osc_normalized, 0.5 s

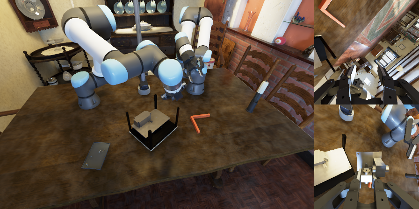R 412 113 1016, -56 28 -78, -12 90 42, 21. L 337 251 1064, 89 4 -45, 30 68 66, 53. Camera 957 -89 1446, -74 15 -66, 20 98 0

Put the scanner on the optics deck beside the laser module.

[-0.169, -0.228, -0.067, -0.142, -0.471, 0.239, 1.00, 0.051, 0.531, -0.009, 0.380, 0.387, 0.090, -0.23]
